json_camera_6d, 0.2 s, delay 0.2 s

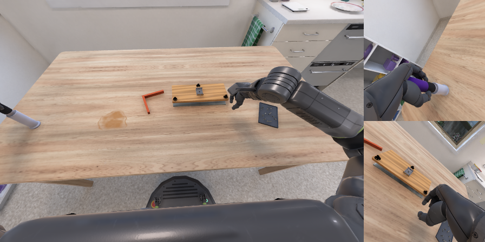R 222 -75 532, -1 53 85, -6 -85 53, 10, tips 15 29 124, 15 64 125, 6 44 74, -10 40 66, -21 39 59. L -755 -63 499, 4 61 79, 90 32 -29, 26, tips 16 -27 123, 23 -68 124, 6 -68 123, -10 -40 62, -21 -40 56. Base. Head -3 53. Camera 553, 1 -53 -85
{"right": {"position": [0.222, -0.075, 0.532], "rotation": [-0.998, 0.052, -0.039, -0.065, -0.847, 0.527], "gripper": 0.010, "thumb": [0.015, 0.029, 0.124], "index": [0.015, 0.064, 0.125], "middle": [0.006, 0.044, 0.074], "ring": [-0.010, 0.040, 0.066], "little": [-0.021, 0.039, 0.059]}, "left": {"position": [-0.755, -0.063, 0.499], "rotation": [0.429, -0.729, 0.534, 0.903, 0.320, -0.288], "gripper": 0.026, "thumb": [0.016, -0.027, 0.123], "index": [0.023, -0.068, 0.124], "middle": [0.006, -0.068, 0.123], "ring": [-0.010, -0.040, 0.062], "little": [-0.021, -0.040, 0.056]}, "base": [0.000, 0.000, 0.000], "head": [-0.059, 0.922]}

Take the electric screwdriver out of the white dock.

{"right": {"position": [0.221, -0.075, 0.531], "rotation": [-0.998, 0.053, -0.039, -0.065, -0.847, 0.527], "gripper": 0.010, "thumb": [0.015, 0.030, 0.124], "index": [0.016, 0.064, 0.126], "middle": [0.006, 0.044, 0.074], "ring": [-0.010, 0.040, 0.065], "little": [-0.021, 0.039, 0.059]}, "left": {"position": [-0.754, -0.061, 0.501], "rotation": [0.429, -0.728, 0.535, 0.903, 0.320, -0.288], "gripper": 0.009, "thumb": [0.018, -0.048, 0.117], "index": [0.022, -0.056, 0.122], "middle": [0.006, -0.058, 0.121], "ring": [-0.010, -0.041, 0.057], "little": [-0.021, -0.042, 0.052]}, "base": [0.000, 0.000, 0.000], "head": [-0.059, 0.922]}
